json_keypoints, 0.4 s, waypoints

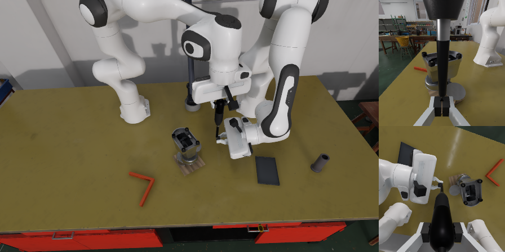R 420 96 391, 1 -1 -100, 26 -97 1, 32. L 422 105 186, 1 -99 -14, -100 -1 0, 2. Camera 969 -6 884, -67 -2 -74, 2 100 -4
{"right": {"points": [418.4, 96.8, 511.4, 412.9, 121.3, 391.2, 426.5, 70.9, 391.6]}, "left": {"points": [421.3, 224.1, 203.2, 411.1, 105.2, 186.3, 432.8, 105.3, 186.4]}}

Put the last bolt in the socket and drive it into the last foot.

{"right": {"points": [419.5, 96.6, 503.6, 418.1, 106.2, 383.5, 423.5, 86.4, 383.7]}, "left": {"points": [421.4, 223.1, 205.0, 412.0, 104.2, 188.5, 432.1, 104.3, 188.5]}}
